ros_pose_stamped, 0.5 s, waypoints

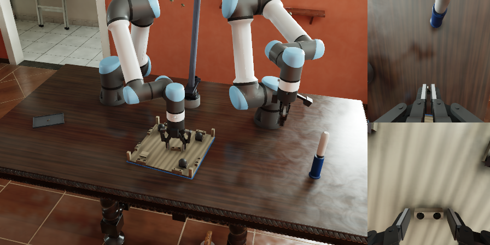R 423 34 35, 0 1 -100, -13 99 1, 62. L 398 468 230, -1 0 -100, 100 0 -1, 6. Camera 1724 401 1075, -80 -20 -56, -25 97 1
right_pose: {position: {x: 0.4230, y: 0.0345, z: 0.0354}, orientation: {x: -0.067, y: 0.998, z: 0.003, w: 0.002}}
right_gripper: {position: 0.0620}
left_pose: {position: {x: 0.3975, y: 0.4677, z: 0.2297}, orientation: {x: -0.706, y: -0.708, z: 0.002, w: 0.002}}
left_gripper: {position: 0.0058}

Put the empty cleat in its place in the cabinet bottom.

right_pose: {position: {x: 0.4224, y: 0.0345, z: 0.0337}, orientation: {x: -0.067, y: 0.998, z: 0.003, w: 0.002}}
right_gripper: {position: 0.0352}
left_pose: {position: {x: 0.3976, y: 0.4678, z: 0.2297}, orientation: {x: -0.706, y: -0.708, z: 0.002, w: 0.002}}
left_gripper: {position: 0.0000}
